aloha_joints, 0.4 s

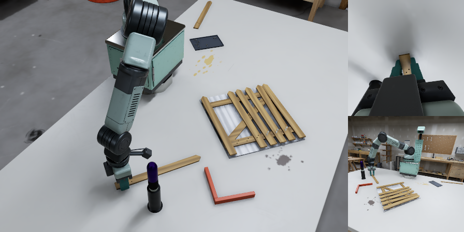R joints 49 65 -22 93 42 30 30, 223 -488 12, 0 0 -100, -81 59 0, 26. Camera 681 -920 958, -36 59 -72, 85 52 0
[0.850, 1.139, -0.378, 1.624, 0.731, 0.529, 0.524, 0.28]

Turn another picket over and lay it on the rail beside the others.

[0.834, 1.090, -0.398, 1.652, 0.715, 0.554, 0.531, 0.25]
